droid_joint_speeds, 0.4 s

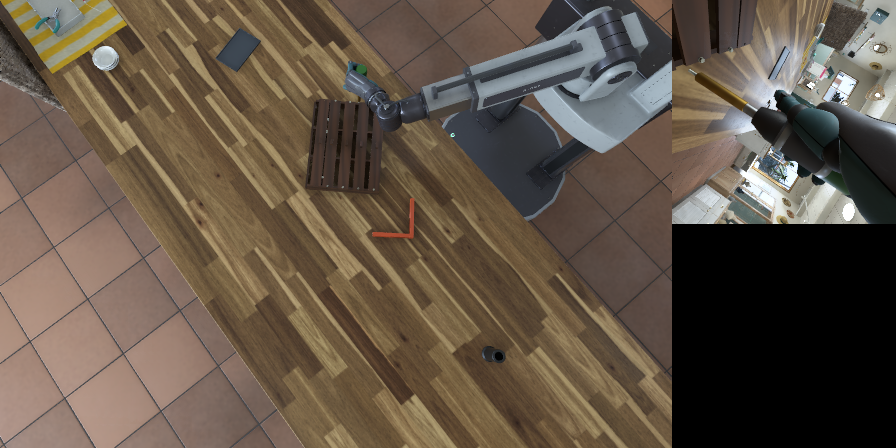R joints 25 77 100 -77 -73 13, 495 -441 195, -72 -64 -26, 68 -72 -11, 0, tips 65 96 78, 21 43 87, 5 34 82, -11 34 77, -28 41 73. Torso joints 663. Base. Camera 1005 122 1434, -11 -17 -98, -79 61 -2

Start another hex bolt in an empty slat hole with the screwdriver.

[0.01, -0.07, -0.032, -0.02, 0.03, 0.07, 1.00, 0.000, 0.000, 0.000, 0.000, 0.000, 0.000, 0.000, 0.000, 0.000, 0.000, 0.000, 0.000, 0.000, 0.000, 0.000, 0.000, 0.000, 0.000, 0.000]
